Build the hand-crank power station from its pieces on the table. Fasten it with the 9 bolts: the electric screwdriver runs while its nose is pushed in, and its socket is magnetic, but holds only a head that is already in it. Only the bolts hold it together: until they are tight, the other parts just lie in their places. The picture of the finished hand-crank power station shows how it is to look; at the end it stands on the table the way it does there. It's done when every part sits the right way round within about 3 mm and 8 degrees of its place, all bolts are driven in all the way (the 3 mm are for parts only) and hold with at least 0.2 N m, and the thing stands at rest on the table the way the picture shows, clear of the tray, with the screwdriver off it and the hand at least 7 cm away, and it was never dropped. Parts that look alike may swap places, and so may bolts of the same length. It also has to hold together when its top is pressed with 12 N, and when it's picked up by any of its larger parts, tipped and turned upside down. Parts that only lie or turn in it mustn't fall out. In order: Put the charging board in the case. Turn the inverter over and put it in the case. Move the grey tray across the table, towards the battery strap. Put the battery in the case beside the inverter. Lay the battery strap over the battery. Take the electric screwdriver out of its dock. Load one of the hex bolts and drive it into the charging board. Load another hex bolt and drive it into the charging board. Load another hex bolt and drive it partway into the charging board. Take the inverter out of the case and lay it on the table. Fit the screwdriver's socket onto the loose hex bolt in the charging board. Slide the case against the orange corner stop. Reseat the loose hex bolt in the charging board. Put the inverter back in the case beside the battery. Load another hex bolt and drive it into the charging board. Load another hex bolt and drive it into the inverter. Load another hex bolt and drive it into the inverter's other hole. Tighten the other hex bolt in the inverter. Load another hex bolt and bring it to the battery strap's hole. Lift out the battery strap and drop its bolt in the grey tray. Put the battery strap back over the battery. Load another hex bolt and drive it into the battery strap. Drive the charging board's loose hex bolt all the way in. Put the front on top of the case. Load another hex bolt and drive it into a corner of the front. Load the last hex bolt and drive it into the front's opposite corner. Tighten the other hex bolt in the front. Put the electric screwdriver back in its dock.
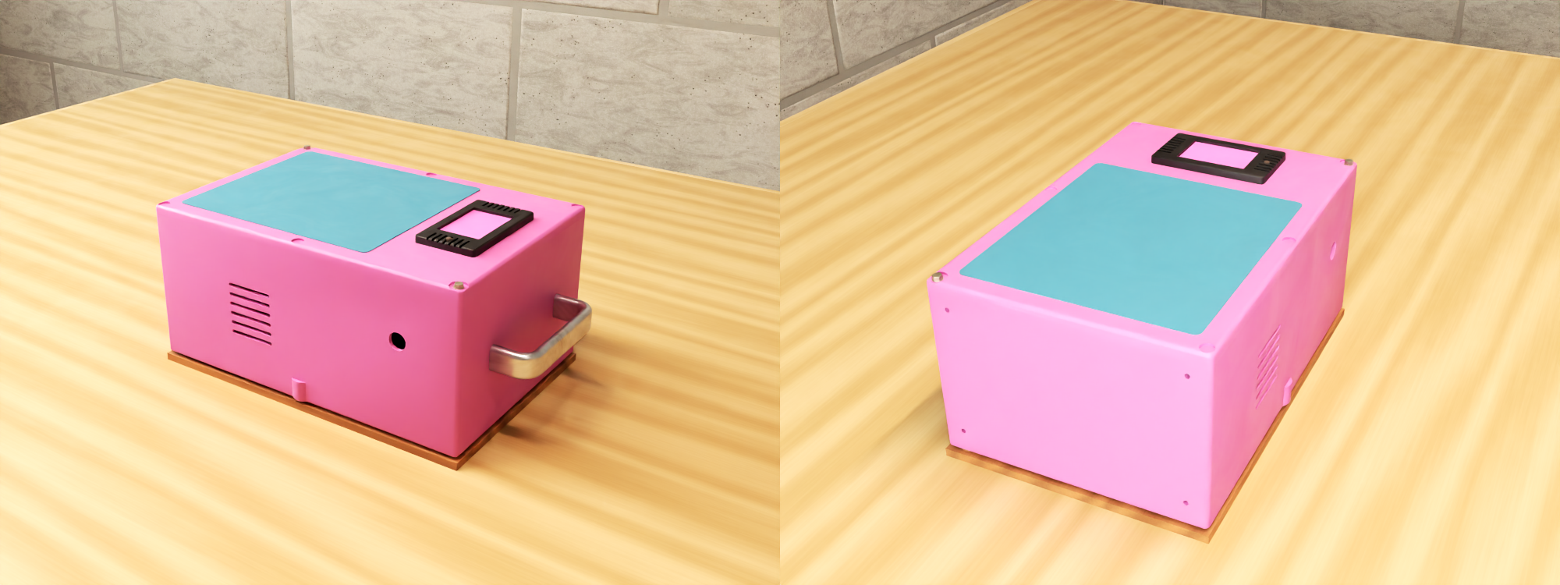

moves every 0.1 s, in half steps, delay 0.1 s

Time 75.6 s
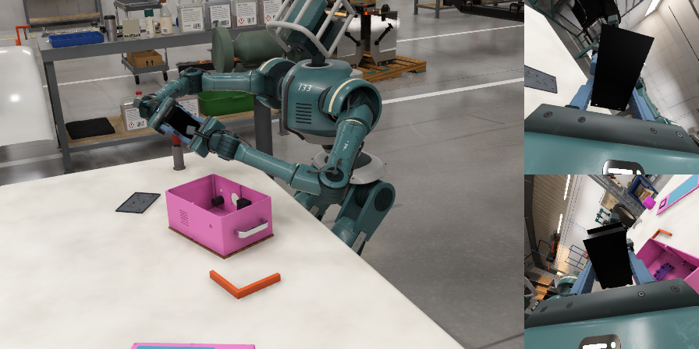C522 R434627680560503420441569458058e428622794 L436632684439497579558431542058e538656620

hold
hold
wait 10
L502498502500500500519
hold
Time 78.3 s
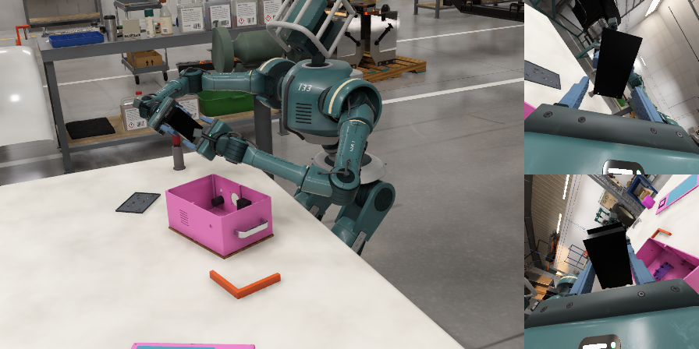C522 R433627680560503420441569458058e428622794 L442633676439497579558431543077e545657617

hold
L502500498
hold
hold
hold
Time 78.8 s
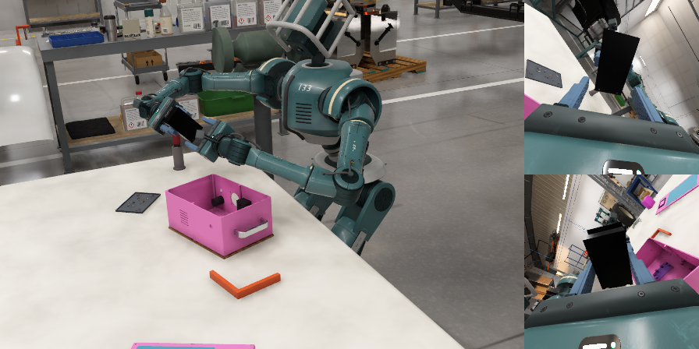C522 R433627680560503420441569458058e428622794 L443633674439497579558431543077e547657617

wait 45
R502498500502500500500 L502500498496500500500
R504500494510502502500 L510502490488500500500
R509504486520502505500 L523506477478500497500
R517516475538504507500 L544510456460502493500
R523528463552506510500 L562514436442506488500
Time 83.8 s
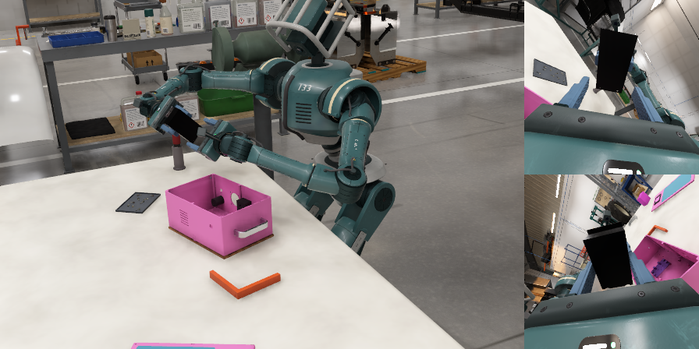C522 R434628679559511420439571464058e428619793 L446633672439504579557434548077e549654615

R530536457562508514500 L573514423432510485500
R530544455565512516500 L577516415429512483500
R526552457565518518500e543398410 L577516411427516483500
R523558461565520520500 L579516409427520481500
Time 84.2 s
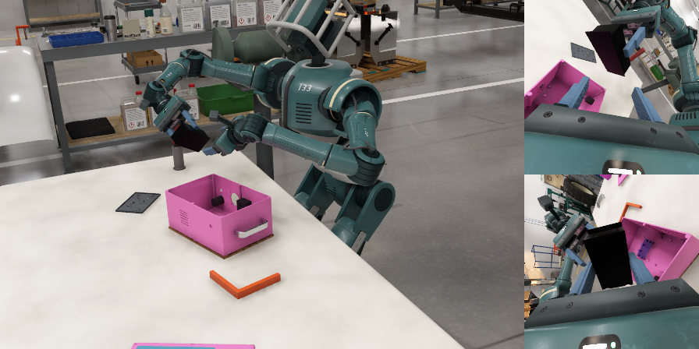C522 R440637670552550431431572500058e431601780 L460636657446545571556456571077e559638609

R523560463565524522500 L581514409429524477500
R523560463563526524500e573446379 L583510407431528473500
R521560463559528526500e568480380 L583508407435530472500
R519558463557528528500e564510380 L583508407437532470500
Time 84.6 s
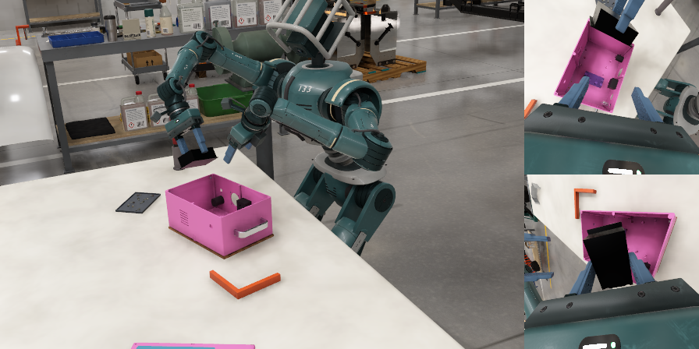C522 R445650661531585457425550543058e445584757 L477639637465583544563486576077e562628608

R519552465553528530500e560536386 L581506411441532468500e510460500
R517544469547526528500e556552398 L573502419449530470500e518454503
R513530478533520521500e541550425 L554500442463522477500e518462503
R509518486520512513500 L533500465477514483500
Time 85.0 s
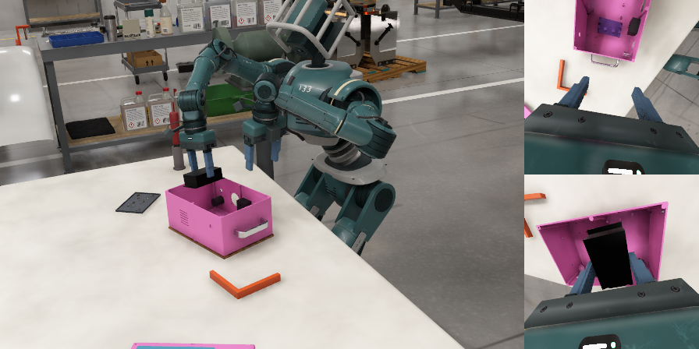C522 R449662654506599490429511570058e458590732 L494640619491599511577500563077e565620608

R504506496508506506500 L515500487488506492500
L504500496
R500496500
hold
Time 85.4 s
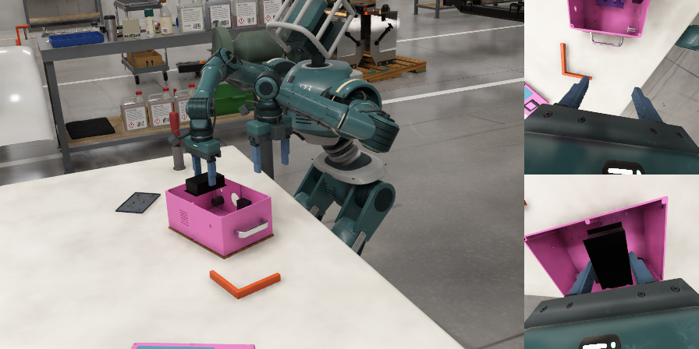C522 R450665652499600499433500575058e462595726 L499640614499600500581501558077e566618608

hold
hold
hold
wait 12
R500502500e492510502
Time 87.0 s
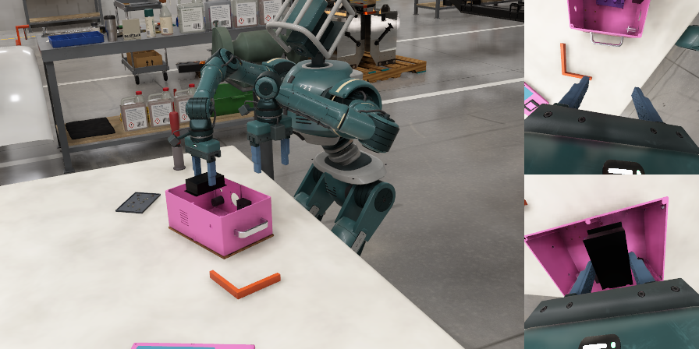C522 R450665652499600499433500574058e462595726 L498640614499600500581501558077e566618608

R500510500 Le504494500
R498522502e486522499
R498532502502500500500
R500546502e482538499
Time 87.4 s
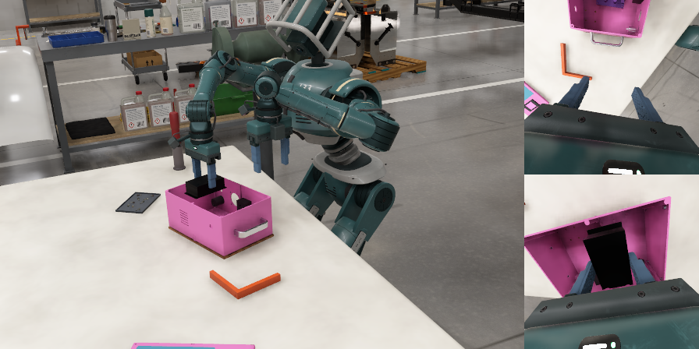C522 R449668652499600499433500574058e460597727 L498640614499600500581501558077e567617608

R502548500
R502552500e480540501
R500550500
R500550502e484544501
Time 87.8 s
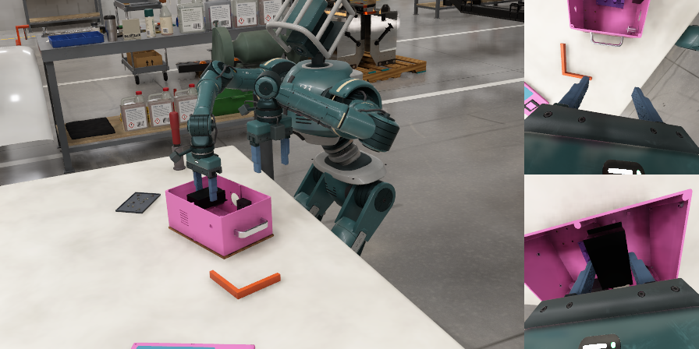C522 R450678652499600500433499574058e457606726 L498640614499600500581501558077e567617608

R500550504
R500544502
R500534502
R502526500
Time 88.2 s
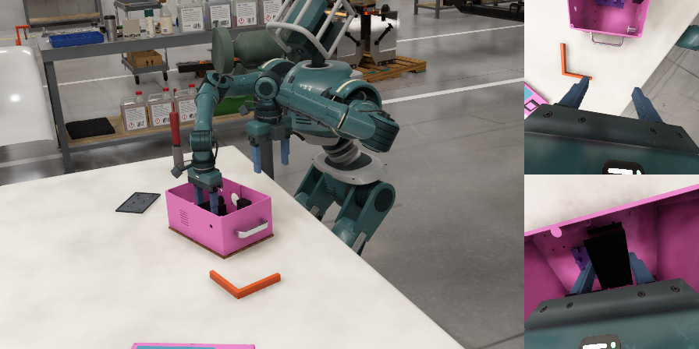C522 R449690653499600500433499574058e455614726 L498640614499600500581501558077e566618608

R502518500
R500510498
R500506498
hold
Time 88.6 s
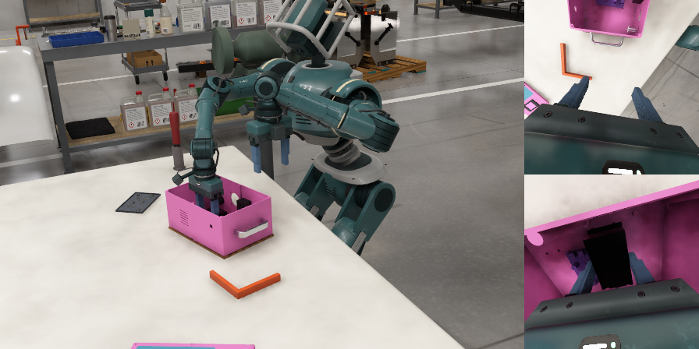C522 R450695653499600500433499574058e455617725 L498640614499600500581501558077e566617608

hold
hold
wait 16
R502498500
R502498498e496508502
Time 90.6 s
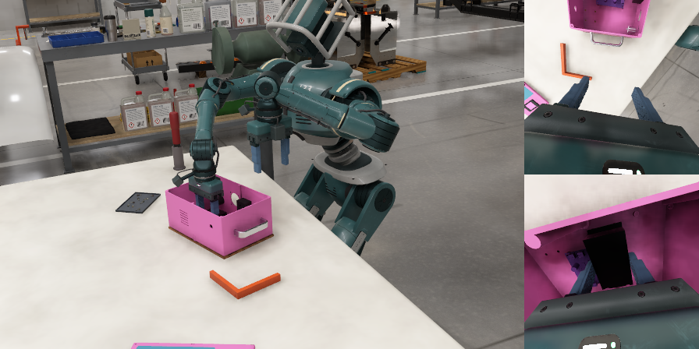C522 R449695653499600500433499574058e455617725 L498640614499600500581501558077e566617608

R502498498
hold
R500500500
R502500500500498500515
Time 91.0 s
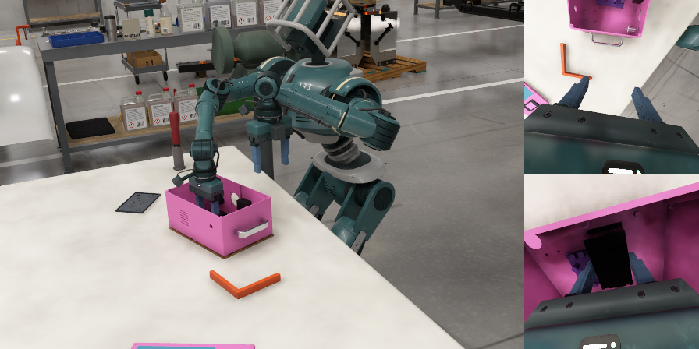C522 R450695652499600500433499574058e454618725 L498640614499600500581501558077e567617608

R502500500500500500508
R500500500500500500500
hold
hold
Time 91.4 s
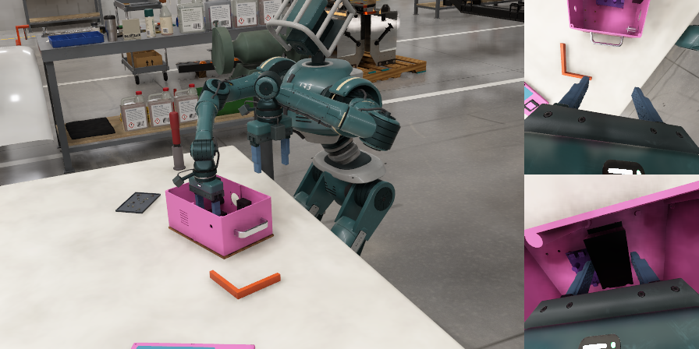C522 R450695652499600500433499574066e454618725 L498640614499600500581501558077e567617608

hold
R500498500
R500492500
R500482500
R500472500
R502464500
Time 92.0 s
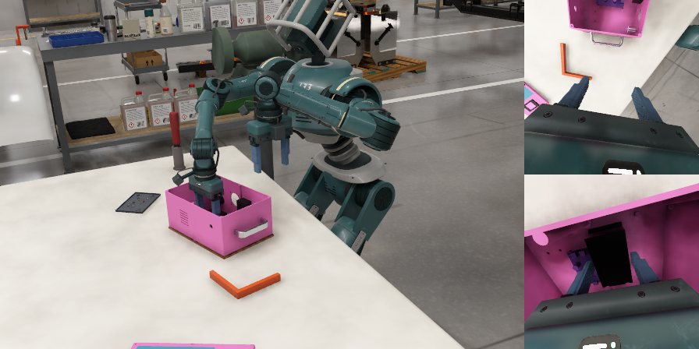C522 R450694652499600500433499574066e454617725 L498640614499600500581501558077e567617608

R502462500
R502466500
R500476500
R500486500
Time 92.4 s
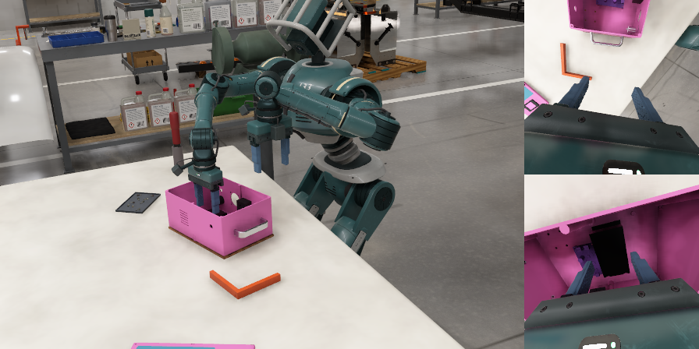C522 R450686652499600500433499574066e454613726 L498640614499600500581501558077e567617608

hold
R500498500
hold
hold
hold
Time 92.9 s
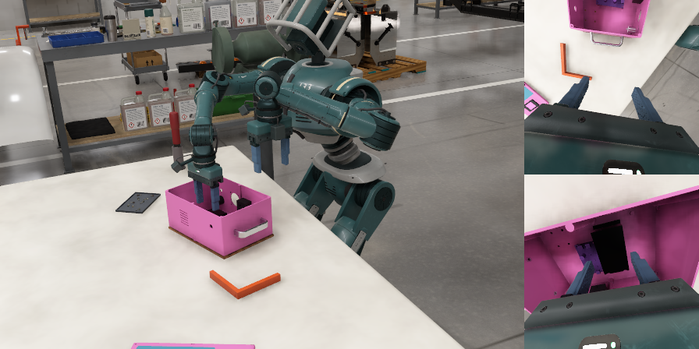C522 R450684652499600500433499574066e454612726 L498640614499600500581501558077e567617608

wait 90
R500496500
R500490500
R500476500500500500540
R502456502500500500540
R496438506500498500538
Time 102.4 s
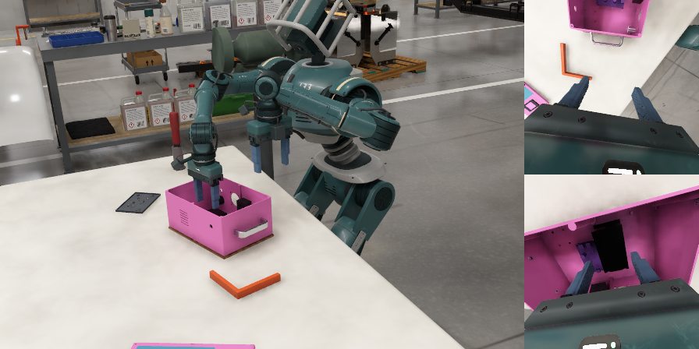C522 R450682652499600500433499574072e454611726 L498640614499600500581501558077e567617608

R485432515500494500500
R471440527500488498500
R452456540500482498500
R438476552500480500500
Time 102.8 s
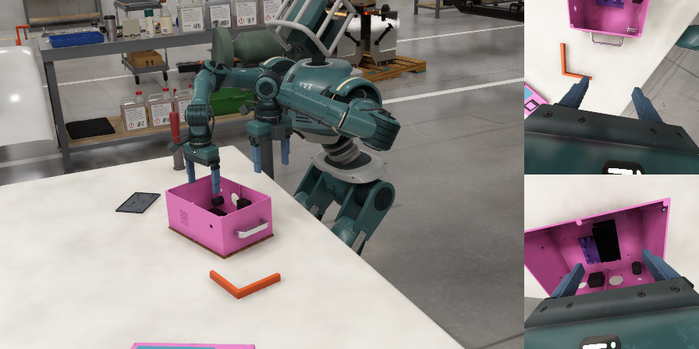C522 R447669655499600500429500571108e452604731 L499640614499600500581501558077e567617608

R428490559500482500500
R426498563502482500500
R424504563502484500500
R424508563500486500500
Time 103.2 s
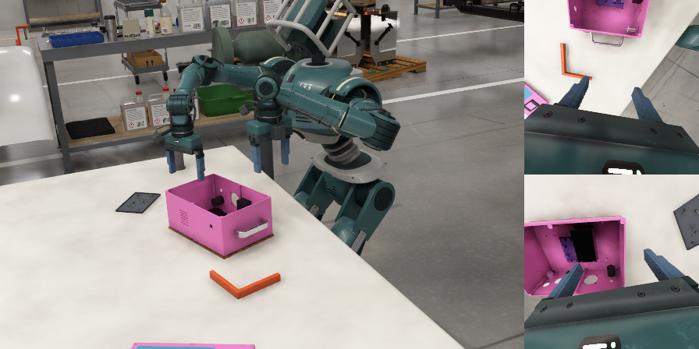C522 R433665667500600500420500560110e443601742 L498640614499600500581501558077e567617608

R424512565500486500500
R426516565502486500500
R428516563502486500500
R430520561500486500500
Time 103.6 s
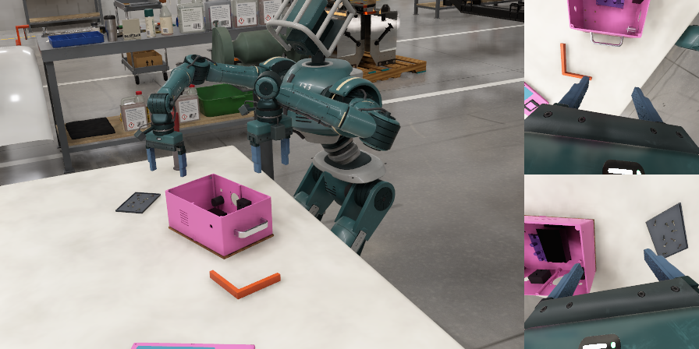C522 R417668681500600500414500551110e436603754 L498640614499600500581501558077e567617608

R432526562500486500500e482514541
R434534562500486500500
R434542560500486500500
R436552556500486500500
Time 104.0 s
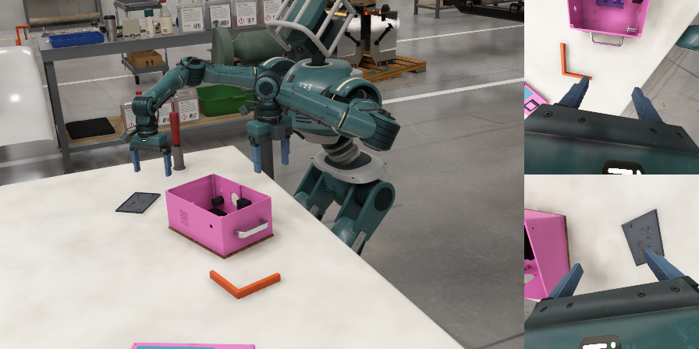C522 R402673694500600500409500542110e432607763 L499640614499600500581501558077e567617608

R442558550502486500500
R450564544502484500500
R459566534500486500500
R469562525500488500500
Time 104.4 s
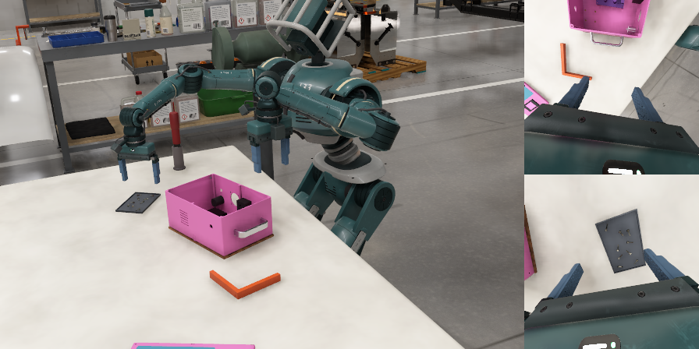C522 R390685705501600500405500532110e430615767 L498640614499600500581501558077e567617608

R481546515500492500500
R492528508500494502500
R496512502
hold
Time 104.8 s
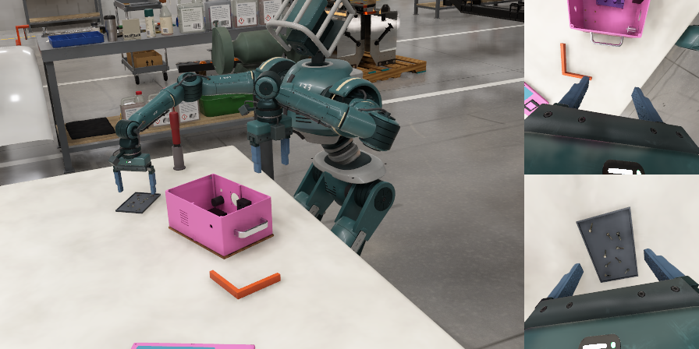C522 R385695709501600500403500525110e429621767 L498640614499600500581501558077e567617608

hold
hold
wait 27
R500502500
R502506500
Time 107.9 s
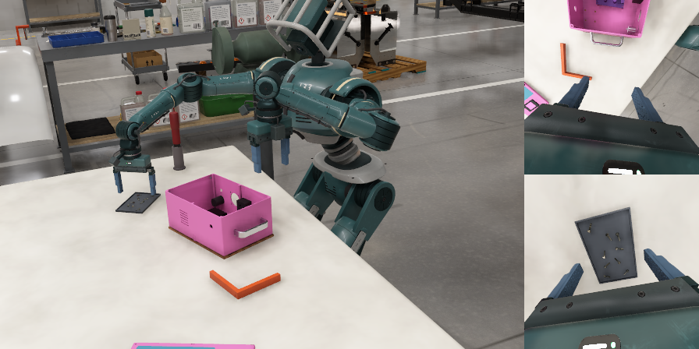C522 R385696709500600500403500525110e429622767 L498640614499600500581501558077e567617608

R502514500
R500524500
R500530500
R502530500
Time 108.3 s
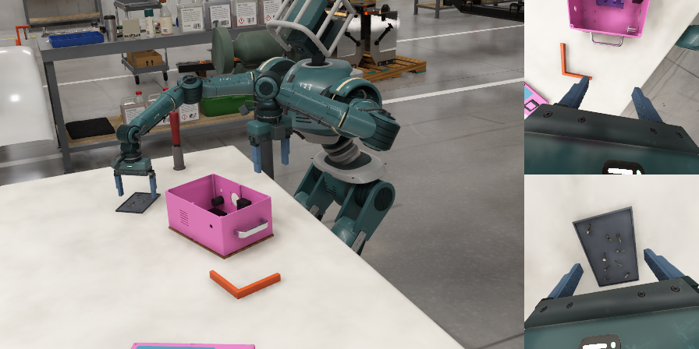C522 R385700709500600500403500525110e429623766 L498640614499600500581501558077e567617608

R502526500
R500516500
R498510500
hold
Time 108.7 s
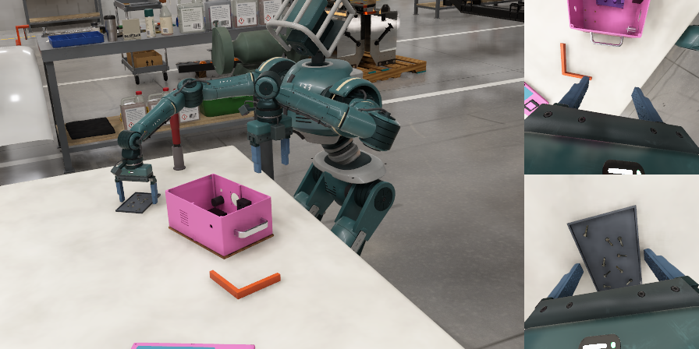C522 R385704709500600500403500525110e429626766 L498640614499600500581501558077e567617608

hold
R500498500498500500460
R500498500498500500460
R500500500500502500460
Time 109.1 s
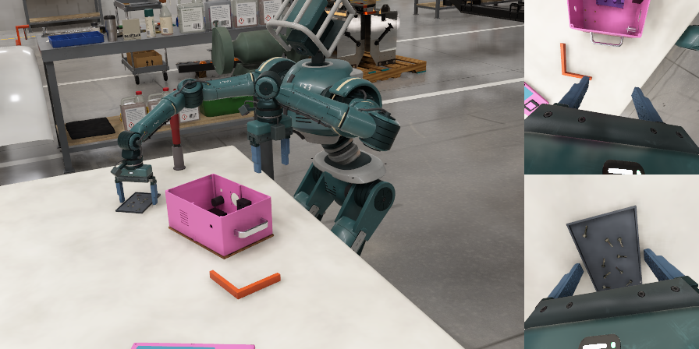C522 R385704709500600499403500525105e429627766 L498640614499600500581501558077e567617608

R500500500500500500460
R500500500500500500490
R500500500500500500490
R500500500500500500490
R500496500
R500490500
R500478500
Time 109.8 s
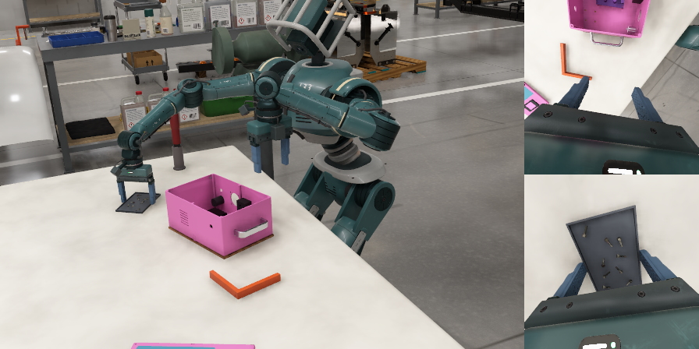C522 R385704709500600499403500525096e429626766 L498640614499600500581501558077e567617608

R500462498
R500446498
R500446498
R500458500
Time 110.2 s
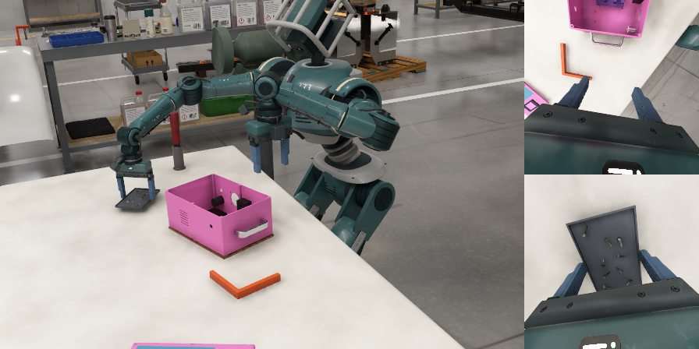C522 R385699709500600500403500525096e429623767 L498640614499600500581501558077e567617608

R500474500
R500484500
R500490500
hold
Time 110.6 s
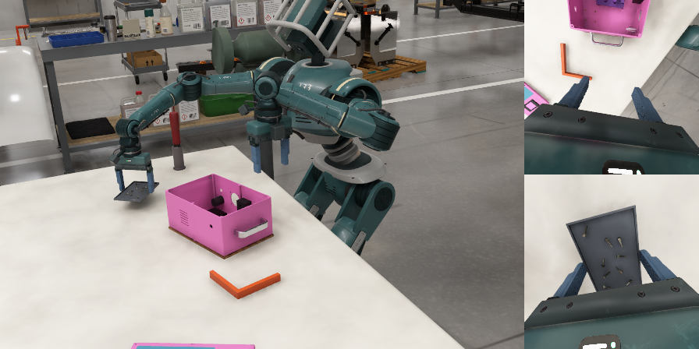C522 R385694709500600500403500525096e429621768 L498640614499600500581501558077e567617608

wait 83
R502492500
R504486500
R506478498e500482502
R512470498
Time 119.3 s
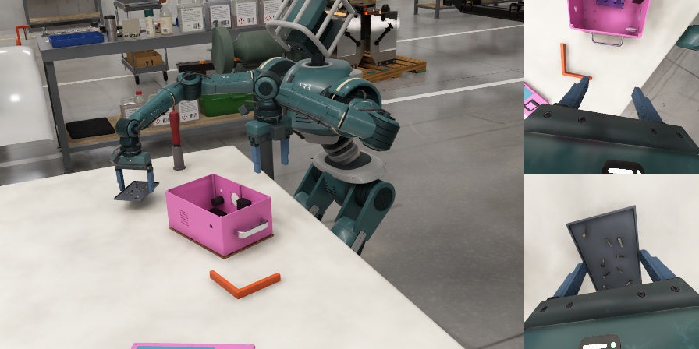C522 R386693709500600500403500525096e429620768 L498640614499600500581501558077e567617608

R520462495
R530454493
R538446489500498500500
R546444488
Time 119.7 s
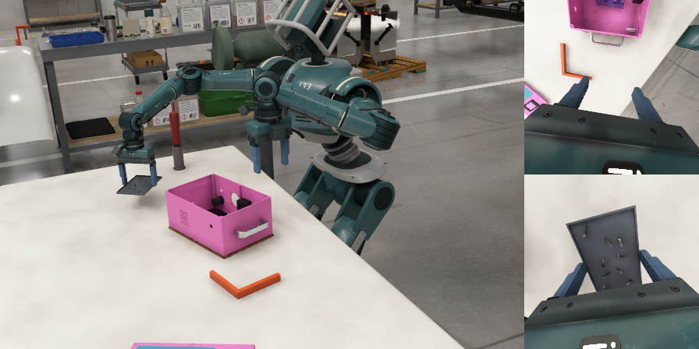C522 R389687708500600500403500525096e429615770 L498640614499600500581501558077e567616608

R553444484500498500500
R557448482
R561454484
R565458484500498500500
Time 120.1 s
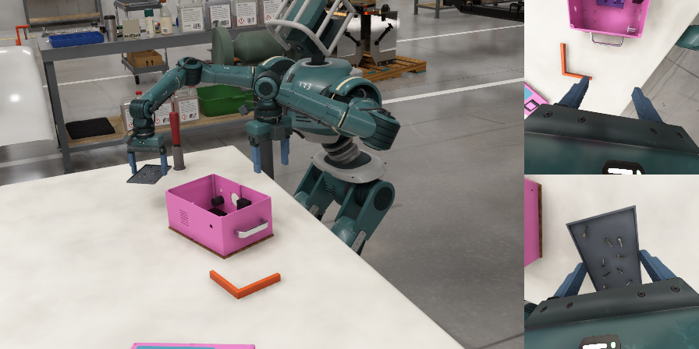C522 R400677705500600500403500524096e430608773 L498640614499600500581501558077e567616608

R569462485e510468502
R571466483500498498500
R573470481
R573472479500498500500
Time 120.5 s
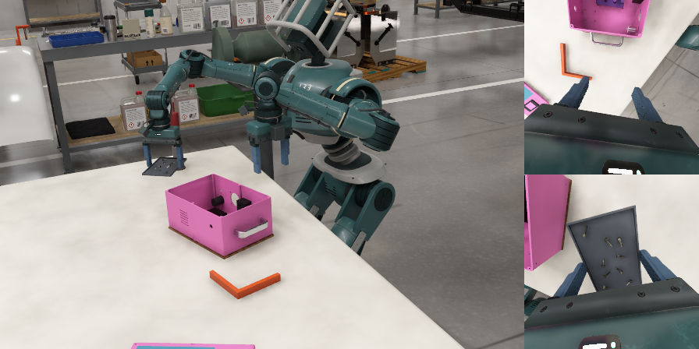C522 R414670701500600500403500523096e431602774 L498640614499600500581501558077e567617608

R575476477
R575478477
R575482481e511476480
R575482481500498500500
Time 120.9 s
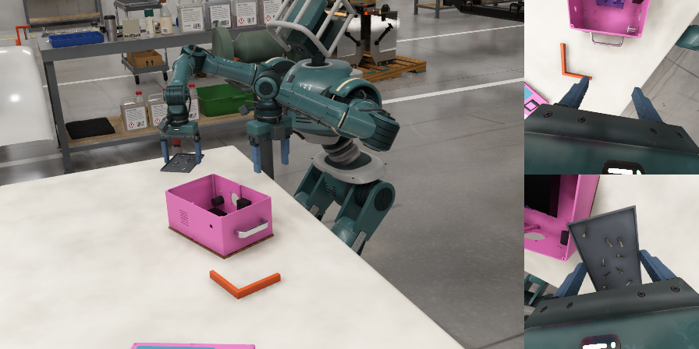C522 R430666697500600500402500522096e433598771 L498640614499600500581501558077e567617608

R573482481
R573484479500498498500
R573486479
R573488479500498500500
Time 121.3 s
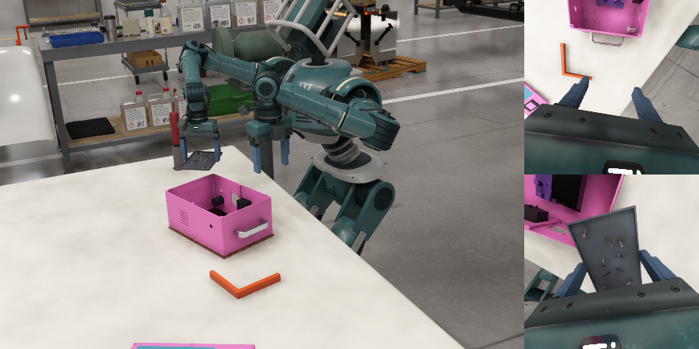C522 R445663693500600500402500521096e436593766 L498640614499600500581501558077e567617608

R575490479
R575492479500498500500
R573494479e523484461
R575496477
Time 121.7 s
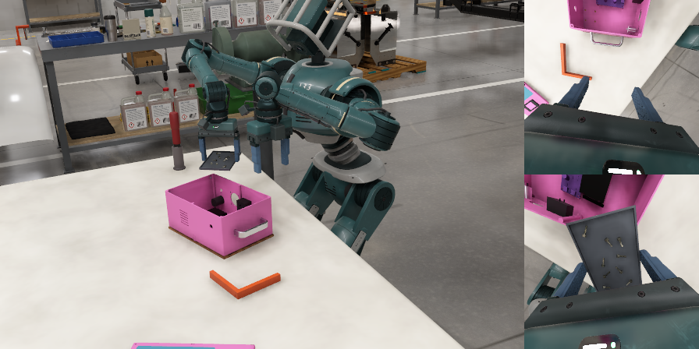C522 R461662688500600500402500520096e439591759 L498640614499600500581501558077e567617608

R575496477500498500500
R569496481
R561496484498498500500
R548498488
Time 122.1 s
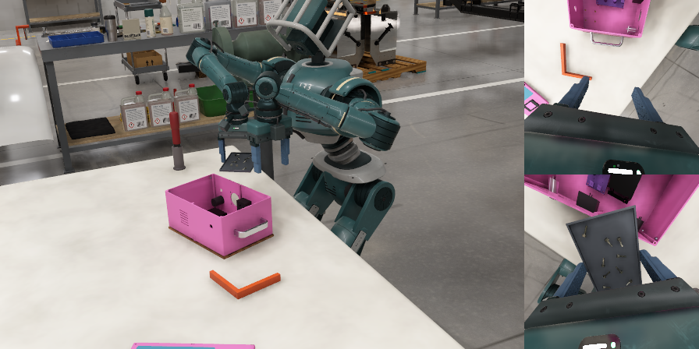C522 R476663683500600501402500519096e445589749 L498640614499600500581501558077e567617608

R536498491500498500500
R522498495
R514496499
hold
